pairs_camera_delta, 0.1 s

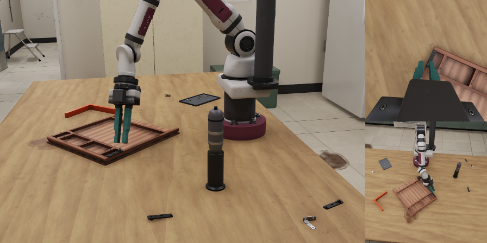R -172 49 1206, -7 99 -10, -93 -3 36, 13. Camera 1254, -2 -95 -33

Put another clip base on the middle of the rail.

position x=+7 y=+2 z=-31 rotation rx=+3.6 ry=+4.1 rz=-4.9 grip=+19
